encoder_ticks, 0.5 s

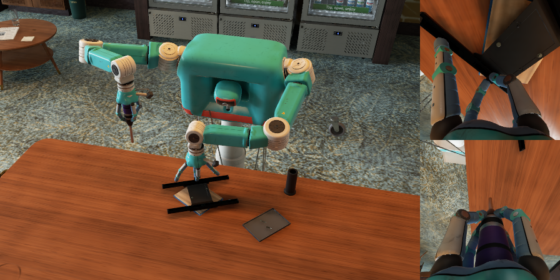R joints 70 85 -48 125 106 -98 97, 356 -329 261, -2 0 -100, 78 -63 -2, 23, tips 0 -16 122, 18 0 122, 0 21 122, -18 0 122. L joints 74 9 -73 82 -110 89 113, 390 -54 49, -1 0 -100, 89 46 -1, 3, tips 0 7 123, 85 0 118, 0 -9 124, -79 0 120. Torso joints 411. Base. Camera 1626 329 1156, -79 -21 -58, -26 96 1
2841,3014,1499,3467,3253,933,3150,23,0,-16,122,18,0,122,0,21,122,-18,0,122,2889,2149,1222,2979,801,3061,3330,3,0,7,123,85,0,118,0,-9,124,-79,0,120,411,0,0,2048

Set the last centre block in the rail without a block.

2842,3015,1499,3467,3254,932,3151,8,0,5,108,-19,6,88,0,-19,88,18,7,93,2890,2144,1216,2974,796,3060,3331,0,0,0,120,87,0,116,0,2,118,-79,0,120,411,0,0,2048
